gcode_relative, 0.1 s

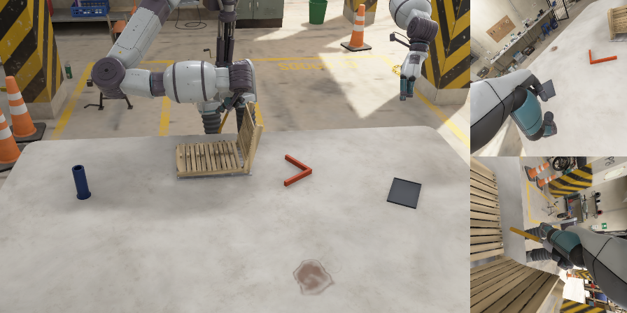R 287 -84 155, -14 60 -79, -96 -29 -5, 0, tips 86 117 97, 31 56 100, 7 49 86. L 603 418 234, 0 0 -100, -71 70 0, 16, tips 24 -33 133, 26 -84 135, 9 -55 93. Base. Camera 1711 -815 966, -75 37 -54, 44 90 0

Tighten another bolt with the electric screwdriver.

T1 G91 G1 X0.4 Y-2.0 Z4.6 A2.0 B-0.1 C-0.1 S0.0
T2 G91 G1 X0.0 Y0.0 Z0.0 A0.0 B0.0 C0.0 S15.7
